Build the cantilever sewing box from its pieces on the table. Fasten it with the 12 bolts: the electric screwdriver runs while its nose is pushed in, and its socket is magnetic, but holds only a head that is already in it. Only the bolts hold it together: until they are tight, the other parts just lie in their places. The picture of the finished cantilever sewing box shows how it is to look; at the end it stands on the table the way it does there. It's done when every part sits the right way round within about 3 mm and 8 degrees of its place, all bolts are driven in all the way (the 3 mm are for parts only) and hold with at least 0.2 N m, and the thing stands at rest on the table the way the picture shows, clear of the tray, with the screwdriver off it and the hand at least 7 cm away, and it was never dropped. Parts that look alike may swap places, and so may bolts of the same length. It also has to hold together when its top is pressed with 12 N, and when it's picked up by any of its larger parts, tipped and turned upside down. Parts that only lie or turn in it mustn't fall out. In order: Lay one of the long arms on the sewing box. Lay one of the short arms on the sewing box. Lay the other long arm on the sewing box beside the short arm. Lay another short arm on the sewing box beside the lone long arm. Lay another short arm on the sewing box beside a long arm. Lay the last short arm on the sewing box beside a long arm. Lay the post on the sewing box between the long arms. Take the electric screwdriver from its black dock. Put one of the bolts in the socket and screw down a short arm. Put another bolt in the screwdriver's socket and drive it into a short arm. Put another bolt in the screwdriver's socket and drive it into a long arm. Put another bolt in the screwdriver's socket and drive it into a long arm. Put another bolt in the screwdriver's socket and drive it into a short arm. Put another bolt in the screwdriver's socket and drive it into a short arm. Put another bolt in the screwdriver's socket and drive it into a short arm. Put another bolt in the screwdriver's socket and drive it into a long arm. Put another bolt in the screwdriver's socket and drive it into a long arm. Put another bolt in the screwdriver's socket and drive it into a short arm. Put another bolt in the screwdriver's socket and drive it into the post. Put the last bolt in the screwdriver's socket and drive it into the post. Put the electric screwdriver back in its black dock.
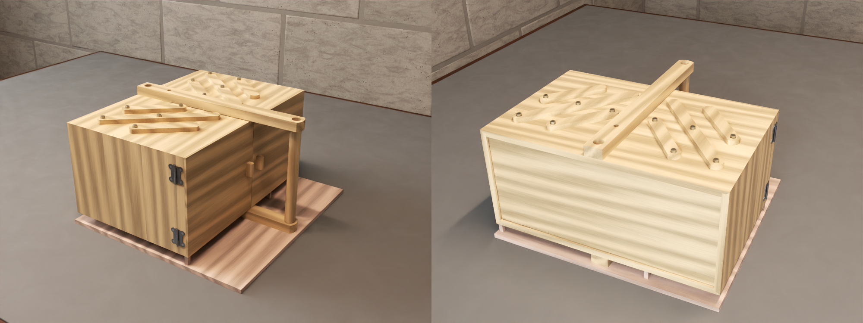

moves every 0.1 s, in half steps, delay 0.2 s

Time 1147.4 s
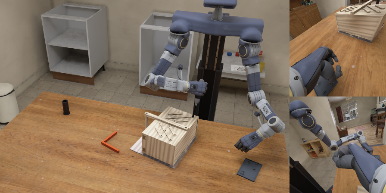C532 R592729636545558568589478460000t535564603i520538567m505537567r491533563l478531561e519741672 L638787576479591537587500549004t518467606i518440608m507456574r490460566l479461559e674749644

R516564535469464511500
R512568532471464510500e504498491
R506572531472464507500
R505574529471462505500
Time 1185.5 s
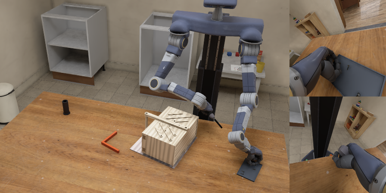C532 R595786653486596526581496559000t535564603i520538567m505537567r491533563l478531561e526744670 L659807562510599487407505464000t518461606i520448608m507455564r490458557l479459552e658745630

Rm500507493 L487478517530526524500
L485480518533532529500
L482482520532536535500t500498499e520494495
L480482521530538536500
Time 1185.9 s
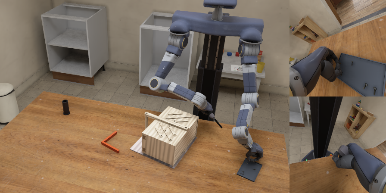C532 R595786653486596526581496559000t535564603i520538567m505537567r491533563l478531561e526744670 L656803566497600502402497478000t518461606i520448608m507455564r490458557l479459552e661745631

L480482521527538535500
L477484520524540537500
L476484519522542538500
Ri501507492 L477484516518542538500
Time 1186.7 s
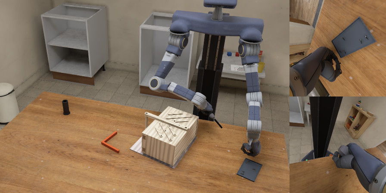C532 R595786653486596526581496559000t535564603i520538567m505537567r491533563l478531561e526744670 L645795575462575554424441528000t518461606i520449608m507455564r490458557l479459552e667744630

L484492512504542542500
R498494501 L485492511501542541500
R500490500 L486492512496542541500
R501480495 L487492510492542542500
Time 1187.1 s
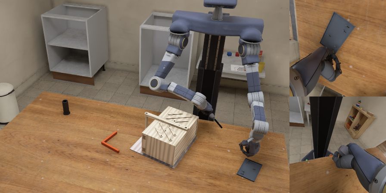C532 R595786653486596526581496559000t535564603i520538567m505537567r491533563l478531561e526743670 L641793578462560570458421545000t518461606i520449608m507455564r490458557l479459552e668744631

R503466489m501507493e495488475 L490492510490542543500
R506454483 L490492510487542542500
R510448473 L492492509485540541500
R515458466 L491490508482538541500
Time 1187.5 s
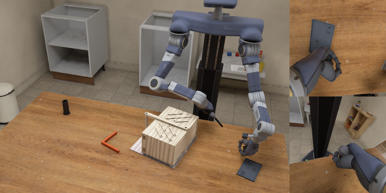C532 R595781651486596526581496559000t535564603i520538567m506537567r491533563l478531561e525741665 L639791580468553579502418557000t518461606i520449608m507455564r490458557l479459552e670745632

R521478460500500500500m500507493 L492492507479536540500
R524506458 L495494507475534540500
R525534460m499507493 L495494507472534539500e510502510
R526552464 L496496505469534539500
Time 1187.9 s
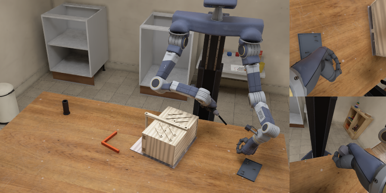C532 R599774643485595526581496559000t535564603i520538567m506537567r491533563l478531561e529737655 L637789581475556579543434561000t518461606i520449608m507455564r490458557l479459552e671745634

R522560471496500498500 L497500502467530538500
R520558475 L496504500465528534500
R520548475 L496506500464526533500
R517532474 L497508499469522530500
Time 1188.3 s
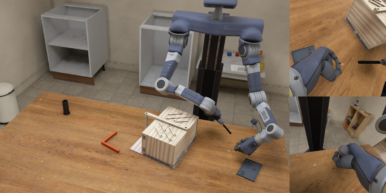C532 R605786635486595527581496559000t535564603i520538567m505537567r491533563l478531561e537736651 L637790581475567570573466559000t518461606i520449608m507455564r490458557l479459552e672746637

R514518476 L499508498472518523500
R511508482 L499504498480512517500
R506502490 L497502502487506510500
R502498496
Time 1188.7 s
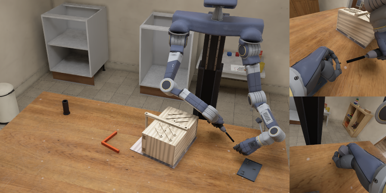C532 R608793629486595526581496559000t535564603i520538567m505537567r491533563l478531561e542735648 L636792580471576558586493551000t518461606i520449608m507455564r490458557l479459552e672747638

L497498506498500501500
L497498506
L497498506
Rr499510491
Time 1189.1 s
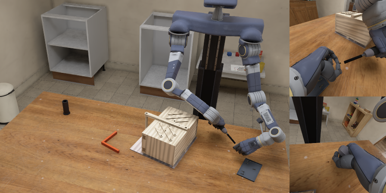C532 R609794628486596526581496559000t535564603i520538567m505537567r491533563l478531561e543734647 L636792580469578555587500549000t518461606i520449608m507455564r490458557l479459552e672747639

L499496503
Rm500507492
hold
hold
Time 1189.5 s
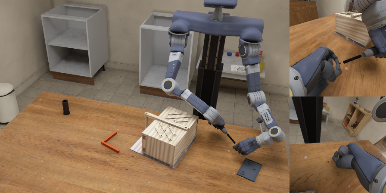C532 R609794628486596526581496559000t535564603i520538567m505537567r491533563l478531561e543734647 L636792580469578555587500549000t518461606i520449608m507455564r490458557l479459552e672748639

Li501505497
L498500504t499498499
hold
L499498503i500504497
Lt500497499
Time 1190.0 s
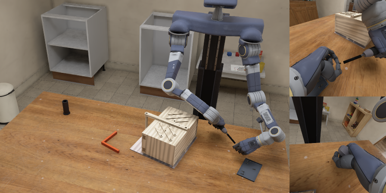C532 R609794628486596526581496559000t535564603i520538567m505537567r491533563l478531561e543734647 L636792580469578555587500549000t518461606i520449608m507455564r490458557l479459552e672748639

Rr498510490
hold
Rm500507493
hold
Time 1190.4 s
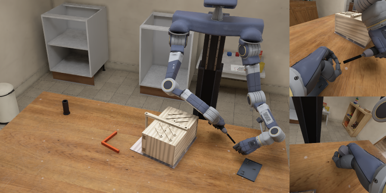C532 R609794628486596526581496559000t535564603i520538567m505537567r491533563l478531561e543734647 L636792580469578555587500549000t517462606i519449608m507455564r490458557l479459552e672748639

hold
Rr499510490
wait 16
Rr499510490 L498498504500502500500
L498496504502506492500
L497496502506510483500
R498498501m499507493 L495496503509514476500
L496496505512516472500
L495496507512518472500
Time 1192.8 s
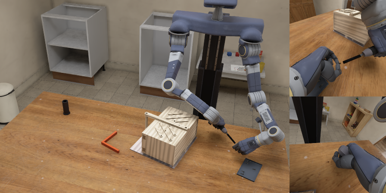C532 R609794628486596526581496559000t535564603i520538567m506537567r491533563l478531561e543734647 L636792581479578559589491544000t517462606i519449608m507455564r490458557l479459552e672746635

L495496507510518473500
L497496506509514476500
L497498506508512482500
Rm500507493 L495498507506508490500
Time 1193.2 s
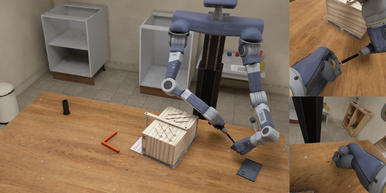C532 R609794628486596526581496559000t535564603i520538567m505537567r491533563l478531561e543734647 L636792582501575566590471532000t517462606i519449608m507455564r490458557l479459552e671743630

hold
L497498506
L497498506
L496500505
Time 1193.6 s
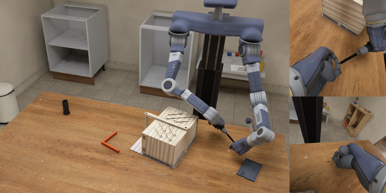C532 R609794628486596526581496559000t535564603i520538567m505537567r491533563l478531561e543734647 L635791583511571569589462525000t517462606i519449608m507455564r490458557l479459552e670741627

L496502505
R498498501499500498500 L498500504496498498500
R499496503 L498498504493496495500
L498496504489496493500
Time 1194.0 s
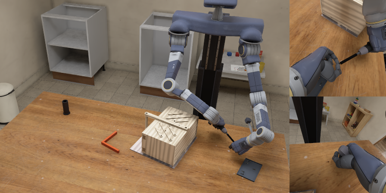C532 R609794628486596526581496559000t535564603i520538567m505537567r491533563l478531561e543734647 L635792583511571569589462525000t517462606i519449608m507455564r490458557l479459552e670741627

L500496504488494491500
L500496504488494491500
L499496503487494489500
L499496503485494490500
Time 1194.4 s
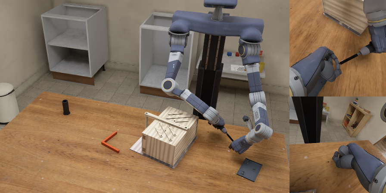C532 R609794628486596526581495559000t535564603i520538567m505537567r491533563l478531561e543734647 L635791583513576563585459532000t517461606i519449608m507455564r490458557l479459552e670744632

Rm500507493 L499498503487494494500
L499498503490494499500
L499498503494496501500
L499498503501500497500
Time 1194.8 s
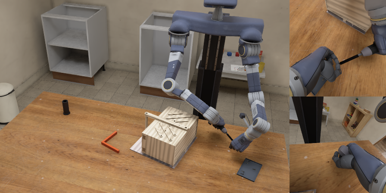C532 R609794628486596526581495559000t535564603i520538567m505537567r491533563l478531561e543734647 L635791583514582556581458540000t518462606i519449608m507455564r490458557l479459552e670747637

L499498503504502491500
L498498501506504490500
L498498501505504493500
L500500500500500500500
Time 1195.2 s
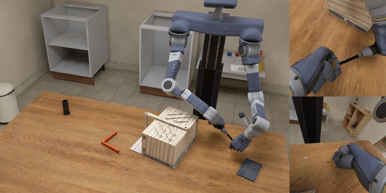C532 R609794628486596526581496559000t535564603i520538567m505537567r491533563l478531561e543734647 L635791583517581556580455540000t517462606i519449608m507455564r490458557l479459552e670746635

L502500499498498504500
L503500498496498505500
L503500498496498505500
L502500499
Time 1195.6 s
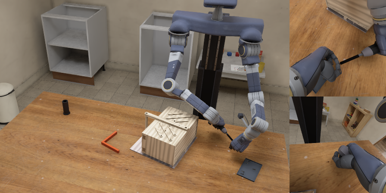C532 R609794628486596526581495559000t535564603i520538567m505537567r491533563l478531561e543734647 L635791583518580557580454539000t518462606i519449608m507455564r490458557l479459552e670746635

Rl500510485 L500498500
R498498501
hold
hold
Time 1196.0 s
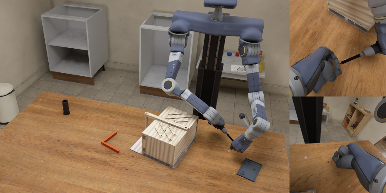C532 R609793628486595526581495559000t535564603i520538567m505537567r491533563l478531561e543734647 L636792582516582556580457541000t518462606i519449608m507455564r490458557l479459552e670746636

hold
hold
Rl499510486
hold
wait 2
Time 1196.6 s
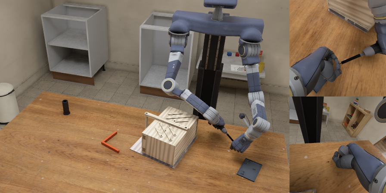C532 R609794628486596526581496559000t535564603i520538567m505537567r491533563l478531560e543734647 L636791582516582556580456541000t518462606i519449608m507455564r490458557l479459552e670746635

hold
hold
Rm500507492
Rr499510491
Lt501497499
hold
hold
hold
hold
Rm500507493l500511486
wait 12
Rl499510487
hold
hold
hold
hold
Rr498510490
hold
hold
hold
Rr499510490l499510486
hold
hold
hold
hold
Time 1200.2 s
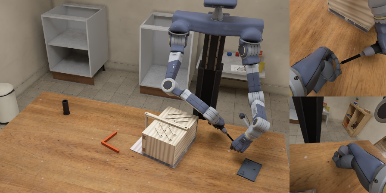C532 R609794628486596526581496559000t535564603i520538567m505537567r491533563l478531561e543734647 L636791582516581556580456541000t518462606i519449608m507455564r490458557l479459552e670746635

Rm499507493
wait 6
Rm500507493
hold
hold
hold
hold
Rr499510490l500510486
hold
Rm500507493 Lt500499500i500502499
Lt500501500i500499500
Lt500502500i500498500
Lt500504500i500496500
Lt500505500i499495500
Li499493500m500501505r500500502l500501502
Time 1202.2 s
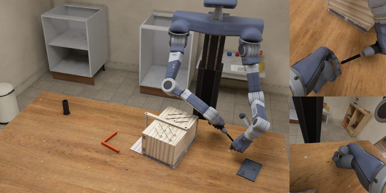C532 R609794628486596526581496559000t535564603i520538567m505537567r491533563l478531561e543734647 L636791582516581556580456541000t518463606i519447608m507455564r490458557l479459552e670746636

Lt500501500m500500506r500503504l501503503
Lm500500504r500502506l500501505
L498498501m499500502r500500504l500500504
L499496498m499500502r500499503
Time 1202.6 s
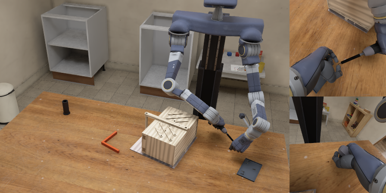C532 R609794628486596526581496559000t535564603i520538567m505537567r491533563l478531561e543734647 L636791582516581556580456541004t518467606i518440608m507456569r490460560l479461555e670746636

R499496505 L500492496499500503500r500500502l500500502
R496494509 L500490496499500505500m500500502r500500502
R492490514499502498500 L500490493496500509500m500500502
R491484517500504500500e481502507 L504488491492500514500m500500502r500500501l501500501
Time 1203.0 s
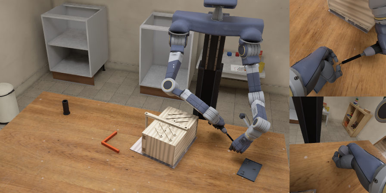C532 R609793628487596526581495559000t535564603i520538567m505537567r491533563l478531561e542734647 L636791581515582556581458541004t518466606i518440608m506456571r490460565l478461558e671746635

R491470517504510500500 L506488490489500520500m500500502
R495452515509518499500 L507490492486500527500
R500434507513526499500 L509490495484498528500
R502420496519534501500 L508492498484496528500
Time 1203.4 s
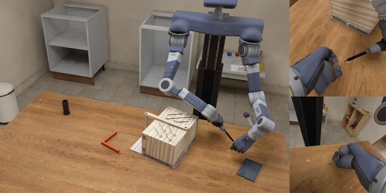C532 R608789631488595529584494554000t535564603i520538567m505537567r491533563l478531561e537735650 L637789578504587550586472543003t518466606i518439608m506456573r490459566l479461560e672747637

R503412489523538500500l499510486e481492499 L506494499486496524500
R502408487525538499500 L505494497489496520500
R502406483527540498500i500507492 L504494500494498513500
R501408481529540497500 L503496501497498506500
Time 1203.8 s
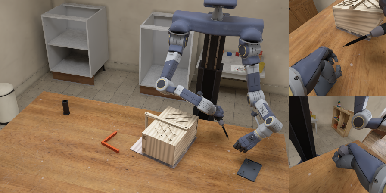C532 R609770631498589546595488528000t535564603i520538567m505537567r491533563l478531561e533735651 L638787576485591539588494548003t518466606i518439608m506456574r490460566l479461560e672749642

R497410479530538496500e485490497 L501498502498498504500
R494412478531536498500 L499498503498500501500
R489416477533536497500
R486422476534536494500
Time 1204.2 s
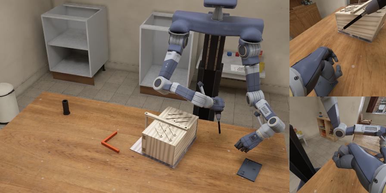C532 R609750626516575564599483495000t535564603i520538567m505537567r491533563l478531561e530733651 L638787576479591537587500549003t518466606i518439608m506456574r490460566l479461560e672749643

R482428473534534494500
R478432474534530494500e481496504
R472436472534528492500m500507492 Le508498498
R468440472536528491500i501507492
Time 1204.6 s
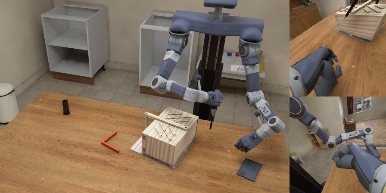C532 R608734621534558574594485469000t535564603i520538567m505537567r491533563l478531561e528734653 L638787576479591537587500549003t518466606i518439608m506456574r490460566l479461560e672749643

R464446474538528490500
R458452476540526489500l500510486
R452458477539522487500
R449466479539520484500
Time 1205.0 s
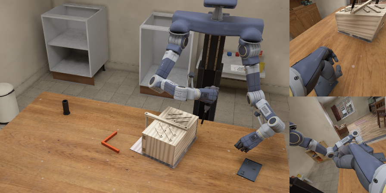C532 R600718614557529577582493443000t535564603i520538567m505537567r491533563l478531561e524735657 L638787576480591537587500549003t518466606i518439608m506456574r490460566l479461560e673749643

R446472483539518484500
R445480488538516485500e487512529
R451490491531512486500m500507493
R459502494523508489500
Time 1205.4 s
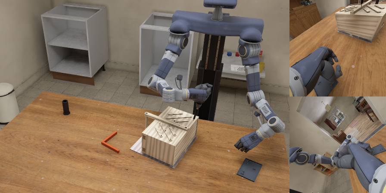C532 R589710608570497572572504430000t535564603i520538567m505537567r491533563l478531561e522738664 L638787576480591537587500549003t518466606i518439608m506456574r490460566l479461560e673749643

R472508495517506493500
R484512500510504497500
R492510502
R497510502
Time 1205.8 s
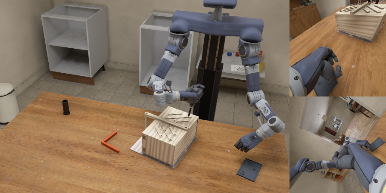C532 R581710606573480565568510427000t535564603i520538567m506537567r491533563l478531561e522740667 L638787576480591537587500549003t518466606i518439608m506456574r490460566l479461560e673749643

R501506502
R501504502i501507492
R502502503501500502500
hold
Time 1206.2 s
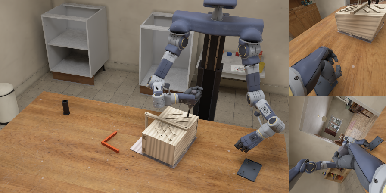C532 R580712606573478564567511427000t535564603i520538567m506537567r491533563l478531561e522741668 L638787576480591537587500549003t518466606i518439608m506456574r490460566l479461560e673749643

R499500503
hold
hold
hold
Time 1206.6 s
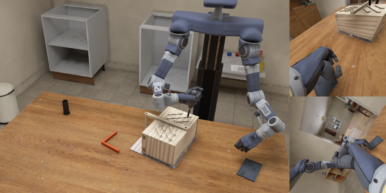C532 R580713606573478564567512427000t535564603i520538567m506537567r491533563l478531561e522741668 L638787576480591537587500549003t518466606i518439608m506456574r490460566l479461560e673749643

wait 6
Rl499510486
hold
hold
hold
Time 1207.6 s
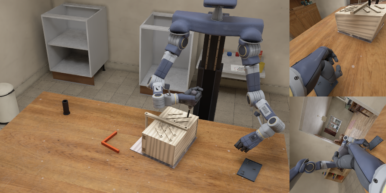C532 R580713606573478564567512427000t535564603i520538567m506537567r491533563l478531561e522741668 L638787576480591537587500549003t518466606i518439608m506456574r490460566l479461560e673749643

hold
hold
hold
hold
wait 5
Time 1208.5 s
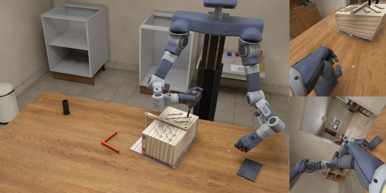C532 R580713606573478564567512427000t535564603i520538567m506537567r491533563l478531561e522741668 L638787576480591537587500549003t518466606i518439608m506456574r490460566l479461560e673749643

hold
Rl500510486
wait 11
Rr499510491
hold
hold
hold
hold
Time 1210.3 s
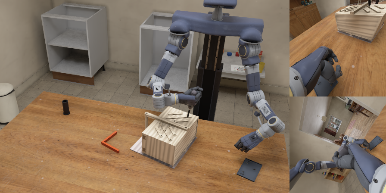C532 R580713606573478564567512427000t535564603i520538567m506537567r491533563l478531561e522741668 L638787576480591537587500549003t518466606i518439608m506456574r490460566l479461560e673749643

hold
Rm499508493
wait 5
Rm500507493
hold
hold
Rl499510486
hold
hold
hold
R502500503i502507493
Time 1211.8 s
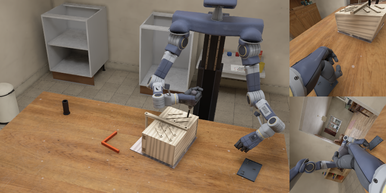C532 R580713606573478564567512427000t535564603i520538567m505537567r491533563l478531561e522741668 L638787576480591537587500549003t518466606i518439608m506456574r490460566l479461560e673749643

R502504503r499510490
R501506502498498501500
R501506502
R501506502i501507492m500507492
R502506503499500503500
